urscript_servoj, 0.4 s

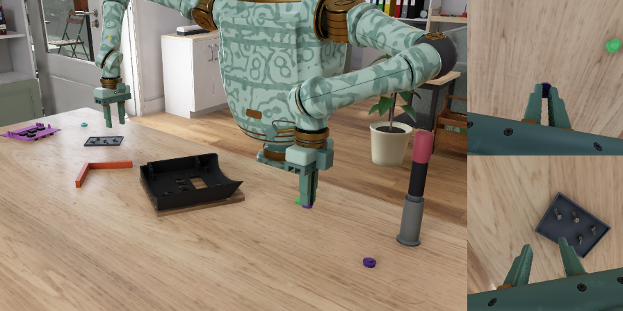R joints -33 117 -2 118 -105 45 -60, 354 -429 816, 0 0 -100, 100 -3 0, 40. L joints 80 68 -85 100 -128 93 -84, 467 391 845, 0 0 -100, -100 -1 0, 11. Torso joints 287. Base. Camera 1224 846 1284, -70 -61 -37, -65 76 0
servoj([-0.5805, 2.0490, -0.0432, 2.0569, -1.8265, 0.7773, -1.0508]) # right
rq_move(162) # right
servoj([1.3885, 1.1832, -1.4865, 1.7499, -2.2343, 1.6312, -1.4705]) # left
rq_move(231) # left
set_torso([0.287])
set_base([0.000, 0.000, 0.0000])

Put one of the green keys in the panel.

servoj([-0.3801, 1.9510, -0.2377, 1.9019, -1.6727, 0.8244, -1.1524]) # right
rq_move(192) # right
servoj([1.3971, 1.0175, -1.4790, 1.7740, -2.3004, 1.6980, -1.2436]) # left
rq_move(255) # left
